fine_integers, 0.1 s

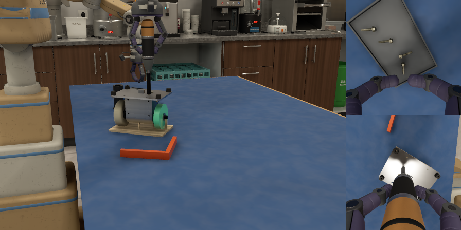R 405 -358 1021, 0 1 -100, -99 13 0, 29, tips 0 -23 146, 0 23 146. L 491 261 802, 1 0 -100, -26 96 0, 12, tips 0 14 130, 0 -14 131. Base. Camera 157 -1473 1139, 27 92 -27, 96 -28 0
40510,-35821,102142,-20737,23561,93,2923,0,-2320,14595,0,2263,14616,49066,26060,80172,-4148,31073,4,1179,0,1430,12987,0,-1409,13071,0,0,0

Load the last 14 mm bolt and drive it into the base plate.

40439,-35815,101904,-20739,23567,120,1457,0,150,13542,0,-1231,12837,49070,26046,80175,-4175,31084,-20,1207,0,1428,12995,0,-1405,13077,-2,4,0
